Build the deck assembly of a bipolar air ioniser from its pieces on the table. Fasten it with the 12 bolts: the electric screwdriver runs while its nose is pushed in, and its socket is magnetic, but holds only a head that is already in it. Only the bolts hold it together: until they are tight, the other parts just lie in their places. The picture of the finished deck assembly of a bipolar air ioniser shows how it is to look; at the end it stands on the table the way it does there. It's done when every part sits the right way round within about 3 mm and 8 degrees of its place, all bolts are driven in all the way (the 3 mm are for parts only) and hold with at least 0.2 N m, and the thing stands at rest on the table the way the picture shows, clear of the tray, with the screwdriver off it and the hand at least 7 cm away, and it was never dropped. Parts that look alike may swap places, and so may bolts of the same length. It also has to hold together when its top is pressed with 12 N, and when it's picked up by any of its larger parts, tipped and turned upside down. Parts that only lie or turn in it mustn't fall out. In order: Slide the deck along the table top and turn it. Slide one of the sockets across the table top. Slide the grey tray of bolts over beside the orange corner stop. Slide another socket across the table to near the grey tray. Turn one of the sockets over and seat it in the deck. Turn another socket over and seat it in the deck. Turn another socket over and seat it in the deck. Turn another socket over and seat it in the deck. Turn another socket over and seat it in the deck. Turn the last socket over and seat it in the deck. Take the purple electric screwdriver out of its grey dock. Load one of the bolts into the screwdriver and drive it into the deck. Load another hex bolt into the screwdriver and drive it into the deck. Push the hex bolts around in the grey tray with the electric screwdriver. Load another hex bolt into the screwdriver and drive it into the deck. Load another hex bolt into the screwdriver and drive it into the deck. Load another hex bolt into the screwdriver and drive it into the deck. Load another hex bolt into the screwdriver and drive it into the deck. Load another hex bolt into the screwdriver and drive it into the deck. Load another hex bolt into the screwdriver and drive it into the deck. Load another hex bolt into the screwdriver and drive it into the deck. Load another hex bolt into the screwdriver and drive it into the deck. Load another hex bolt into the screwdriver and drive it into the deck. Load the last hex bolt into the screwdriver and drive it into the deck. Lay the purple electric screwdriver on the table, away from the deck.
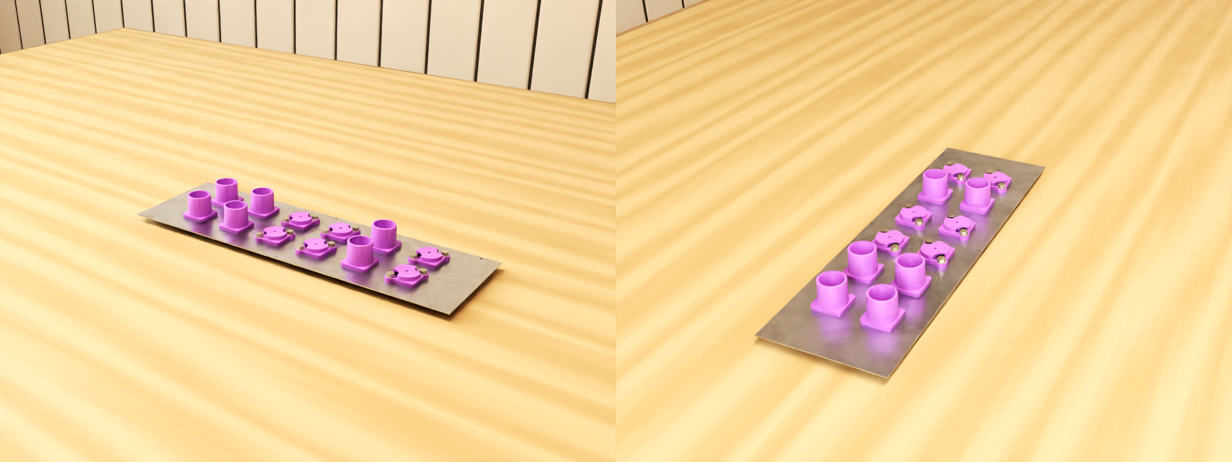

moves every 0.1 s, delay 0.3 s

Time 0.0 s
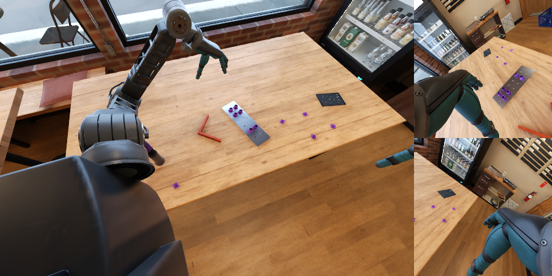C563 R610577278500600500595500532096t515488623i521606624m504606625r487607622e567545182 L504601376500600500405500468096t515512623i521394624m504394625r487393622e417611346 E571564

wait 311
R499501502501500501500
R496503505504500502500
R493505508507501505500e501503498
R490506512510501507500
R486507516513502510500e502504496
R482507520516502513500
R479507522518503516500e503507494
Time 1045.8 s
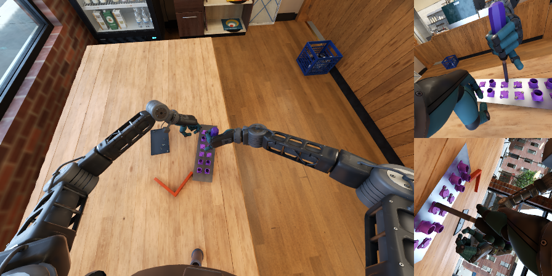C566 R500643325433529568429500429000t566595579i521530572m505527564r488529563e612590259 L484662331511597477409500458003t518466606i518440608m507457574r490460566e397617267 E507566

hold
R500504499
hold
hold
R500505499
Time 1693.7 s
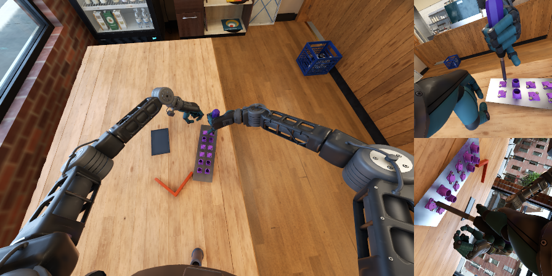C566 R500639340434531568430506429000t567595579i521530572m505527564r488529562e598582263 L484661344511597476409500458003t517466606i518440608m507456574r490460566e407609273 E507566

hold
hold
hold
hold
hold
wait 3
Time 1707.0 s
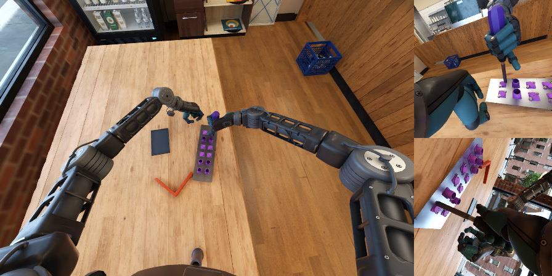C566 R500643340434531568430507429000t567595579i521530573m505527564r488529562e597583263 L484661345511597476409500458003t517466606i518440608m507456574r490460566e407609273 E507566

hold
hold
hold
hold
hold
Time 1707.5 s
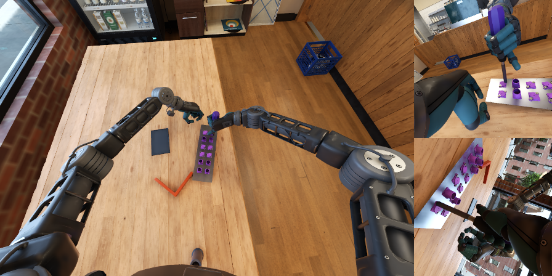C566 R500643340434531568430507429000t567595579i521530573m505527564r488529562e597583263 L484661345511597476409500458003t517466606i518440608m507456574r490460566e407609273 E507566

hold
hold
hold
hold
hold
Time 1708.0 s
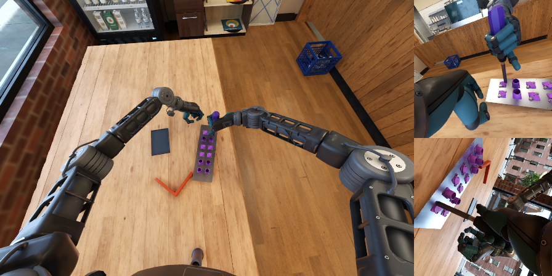C566 R500643340434531568430507429000t567595579i521530573m505527564r488529562e597583263 L484661345511597476409500458003t517466606i518440608m507456574r490460566e407609273 E507566

hold
hold
hold
hold
hold
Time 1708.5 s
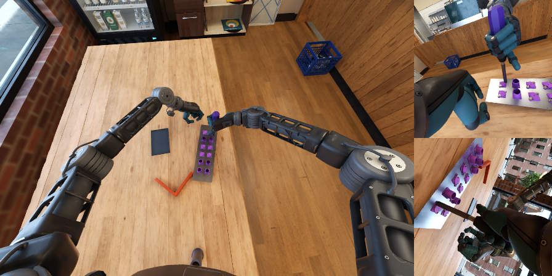C566 R500643340434531568430507429000t567595579i521530573m505527564r488529562e597583263 L484661345511597476409500458003t517466606i518440608m507456574r490460566e407609273 E507566

hold
hold
hold
hold
hold
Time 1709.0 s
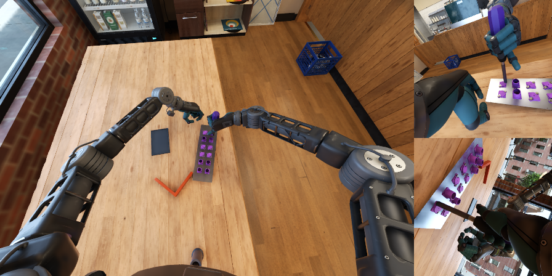C566 R500643340434531568430507429000t567595579i521530573m505527564r488529562e597583263 L484661345511597476409500458003t517466606i518440608m507456574r490460566e407609273 E507566

hold
hold
hold
hold
hold
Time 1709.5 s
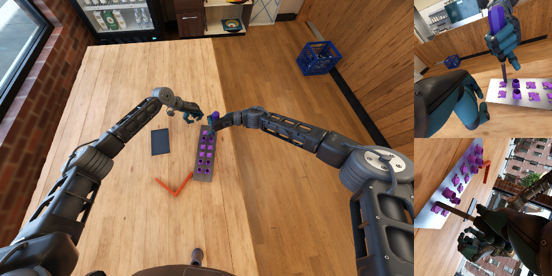C566 R500643340434531568430507429000t567595579i521530573m505527564r488529562e597583263 L484661345511597476409500458003t517466606i518440608m507456574r490460566e407609273 E507566

hold
hold
hold
hold
hold
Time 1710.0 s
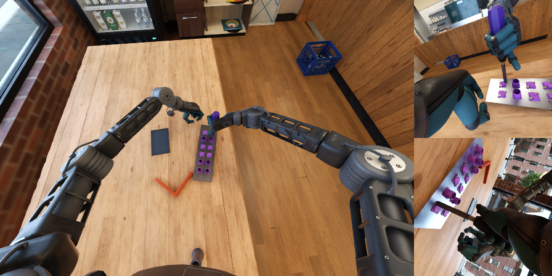C566 R500643340434531568430507429000t567595579i521530573m505527564r488529562e597583263 L484661345511597476409500458003t517466606i518440608m507456574r490460566e407609273 E507566

hold
hold
hold
hold
hold
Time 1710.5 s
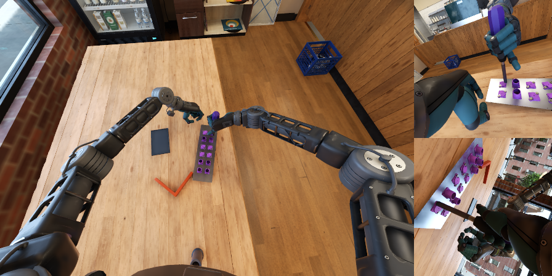C566 R500643340434531568430507429000t567595579i521530573m505527564r488529562e597583263 L484661345511597476409500458003t517466606i518440608m507456574r490460566e407609273 E507566

hold
hold
hold
hold
hold
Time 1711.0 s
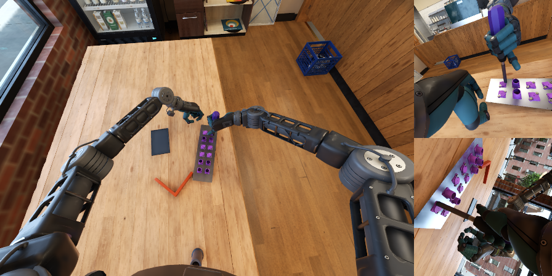C566 R500643340434531568430507429000t567595579i521530573m505527564r488529562e597583263 L484661345511597476409500458003t517466606i518440608m507456574r490460566e407609273 E507566

hold
hold
hold
hold
hold
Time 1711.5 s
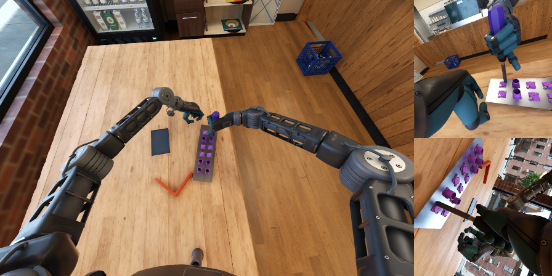C566 R500643340434531568430507429000t567595579i521530573m505527564r488529562e597583263 L484661345511597476409500458003t517466606i518440608m507456574r490460566e407609273 E507566

hold
hold
hold
hold
hold
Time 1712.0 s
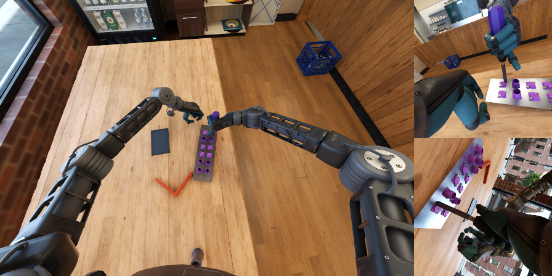C566 R500643340434531568430507429000t567595579i521530573m505527564r488529562e597583263 L484661345511597476409500458003t517466606i518440608m507456574r490460566e407609273 E507566

hold
hold
hold
hold
hold
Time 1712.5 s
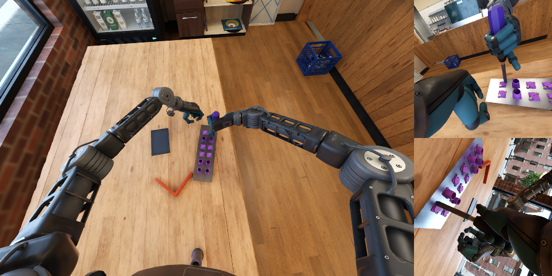C566 R500643340434531568430507429000t567595579i521530573m505527564r488529562e597583263 L484661345511597476409500458003t517466606i518440608m507456574r490460566e407609273 E507566

hold
hold
hold
hold
hold
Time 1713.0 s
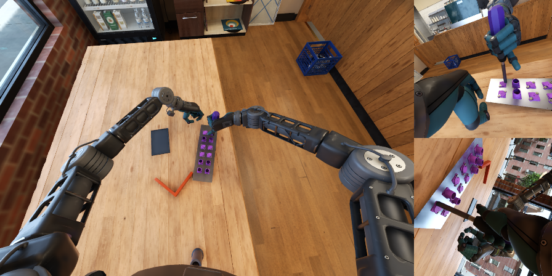C566 R500643340434531568430507429000t567595579i521530573m505527564r488529562e597583263 L484661345511597476409500458003t517466606i518440608m507456574r490460566e407609273 E507566

hold
hold
hold
hold
hold
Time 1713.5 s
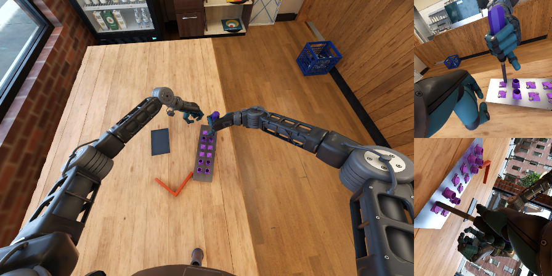C566 R500643340434531568430507429000t567595579i521530573m505527564r488529562e597583263 L484661345511597476409500458003t517466606i518440608m507456574r490460566e407609273 E507566

hold
hold
hold
hold
hold
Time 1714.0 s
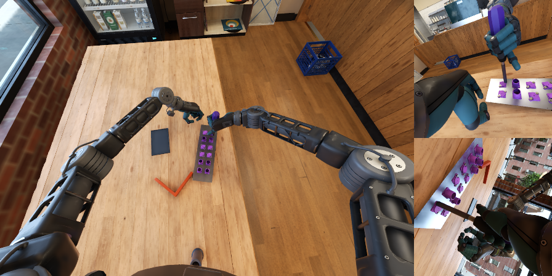C566 R500643340434531568430507429000t567595579i521530573m505527564r488529562e597583263 L484661345511597476409500458003t517466606i518440608m507456574r490460566e407609273 E507566

hold
hold
hold
hold
hold
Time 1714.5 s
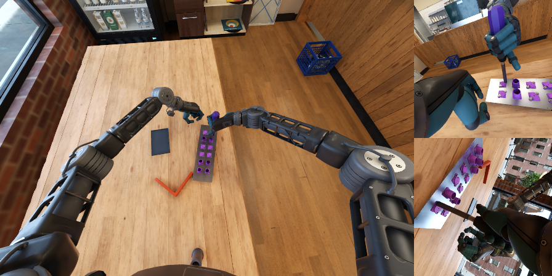C566 R500643340434531568430507429000t567595579i521530573m505527564r488529562e597583263 L484661345511597476409500458003t517466606i518440608m507456574r490460566e407609273 E507566

hold
hold
hold
hold
hold
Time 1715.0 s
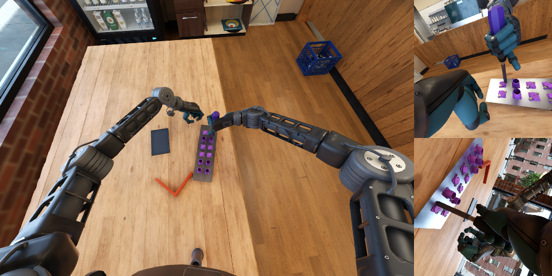C566 R500643340434531568430507429000t567595579i521530573m505527564r488529562e597583263 L484661345511597476409500458003t517466606i518440608m507456574r490460566e407609273 E507566

hold
hold
hold
hold
hold
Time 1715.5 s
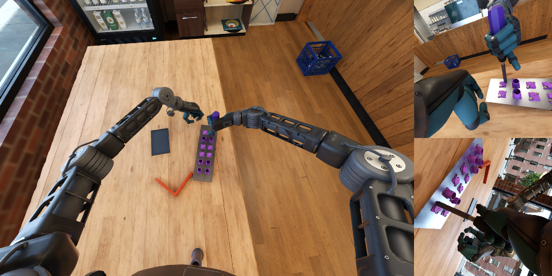C566 R500643340434531568430507429000t567595579i521530573m505527564r488529562e597583263 L484661345511597476409500458003t517466606i518440608m507456574r490460566e407609273 E507566

hold
hold
hold
hold
hold
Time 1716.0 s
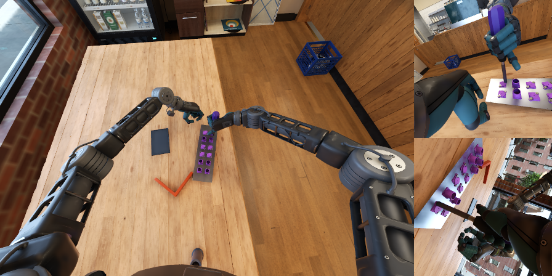C566 R500643340434531568430507429000t567595579i521530573m505527564r488529562e597583263 L484661345511597476409500458003t517466606i518440608m507456574r490460566e407609273 E507566

hold
hold
hold
hold
hold
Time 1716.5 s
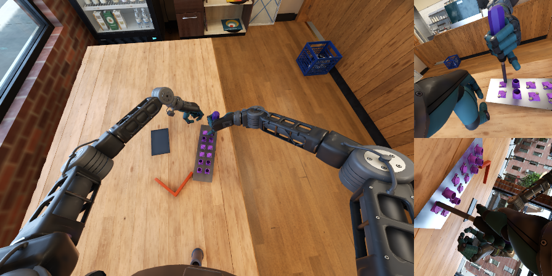C566 R500643340434531568430507429000t567595579i521530573m505527564r488529562e597583263 L484661345511597476409500458003t517466606i518440608m507456574r490460566e407609273 E507566

hold
hold
hold
hold
hold
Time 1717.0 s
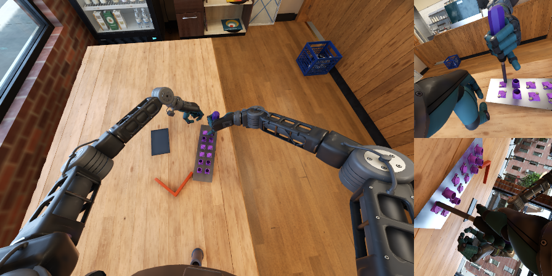C566 R500643340434531568430507429000t567595579i521530573m505527564r488529562e597583263 L484661345511597476409500458003t517466606i518440608m507456574r490460566e407609273 E507566

hold
hold
hold
hold
hold
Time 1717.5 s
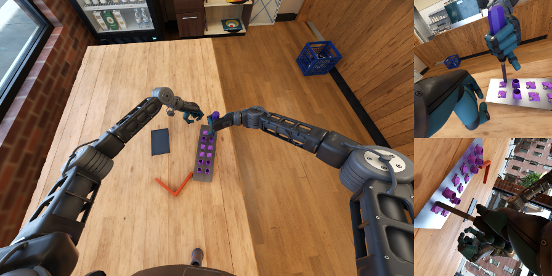C566 R500643340434531568430507429000t567595579i521530573m505527564r488529562e597583263 L484661345511597476409500458003t517466606i518440608m507456574r490460566e407609273 E507566

hold
hold
hold
hold
hold
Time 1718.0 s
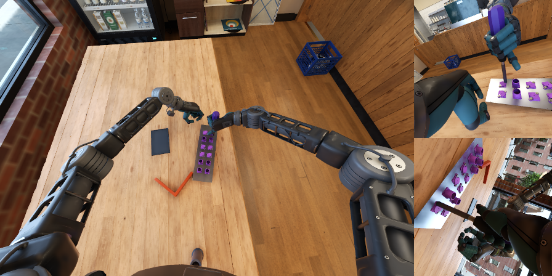C566 R500643340434531568430507429000t567595579i521530573m505527564r488529562e597583263 L484661345511597476409500458003t517466606i518440608m507456574r490460566e407609273 E507566

hold
hold
L499499500
L489491502e490493501
R501499499 L477482503
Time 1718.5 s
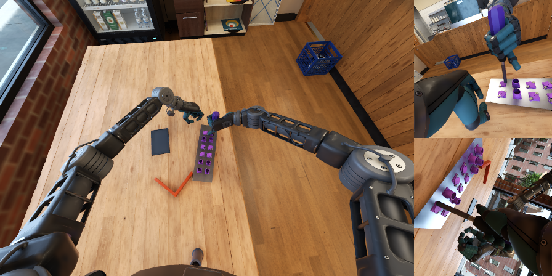C566 R500643340434531568430507429000t567595579i521530573m505527564r488529562e597583263 L484661345511597476409500458003t517466606i518440608m507456574r490460566e407609273 E507566

L465479499
R500499500499500500500 L459481493
R500499504495500500500 L456483490
R501500510490501501500 L456484490
R502502515486501501500 L456485489
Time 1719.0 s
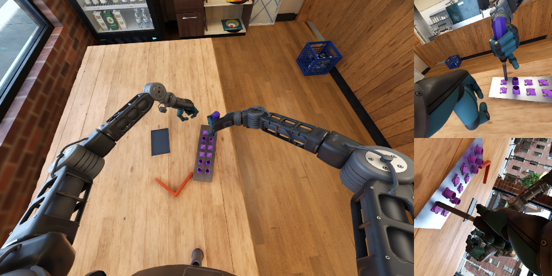C566 R502644346433531568430507429000t567595579i521530573m505527564r488529562e600585269 L475656350511597477409500458003t517466606i518440608m507456574r490460566e399606276 E507566

R502503517484500502500 L456485490
R502504517483500502500 L455486490
R502505517483500501500 L455486490e474485482
R501503513487500501500 L455487489
R500501509491500501500 L455487489
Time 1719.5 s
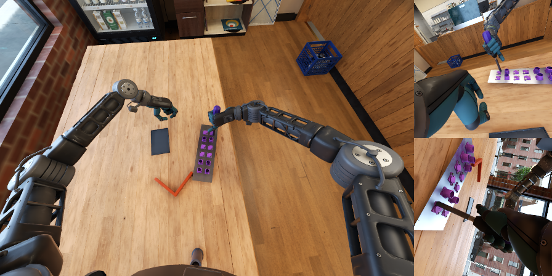C566 R501645347432544559430487430000t567595579i521530573m505527564r488529562e588584268 L446645338511597477409501458003t517466606i518440608m507456574r490460566e380600261 E507566

R500497504494501500500 L455487488
R500492501 L455486487
R501485500502500499500 L458485489
R501479498508500498500e517482498 L463487491
R501475493511500498500 L477492494
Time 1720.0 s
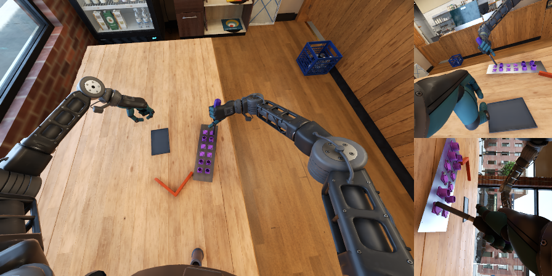C566 R501645351432551552430476432000t567595579i521530573m505527564r488529562e580585270 L424638332511597477409501458003t517466606i518440608m507456574r490460566e368591250 E507566

R499477487513500498500 L492497498
R499480483514500497500
R498482481514499497500
R498484483513499498500 L500500501500500501500
R498486486511499498500e517491492
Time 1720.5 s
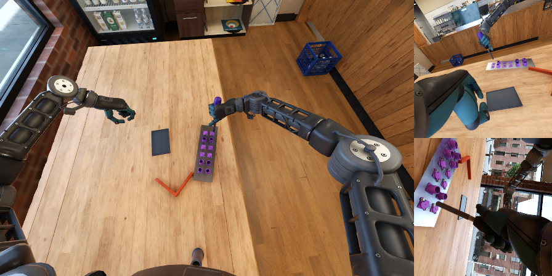C565 R502636350434542562429491430000t567595579i521530573m505527564r488529562e594578269 L412635332511597476409501458003t517466606i518440608m507456574r490460566e365588249 E507566

R499491491506500499500
R500496497502500500500
hold
hold
hold
